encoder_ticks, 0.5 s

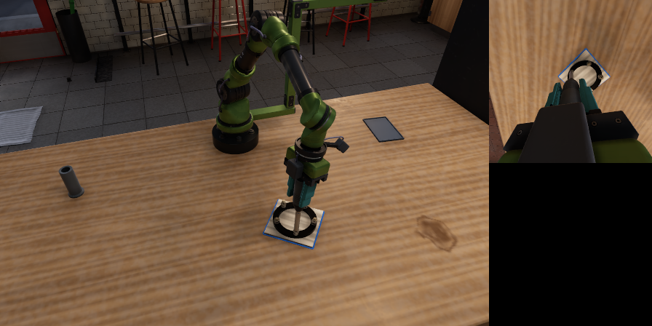R joints -21 31 -18 82 -20 79 53, 480 43 166, 4 -12 -99, -95 -32 0, 34. Camera 1023 -227 782, -74 19 -65, 26 96 -2
1811,2400,1841,2977,1819,2950,2655,34

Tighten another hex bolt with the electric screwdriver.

1812,2403,1841,2983,1823,2940,2659,0
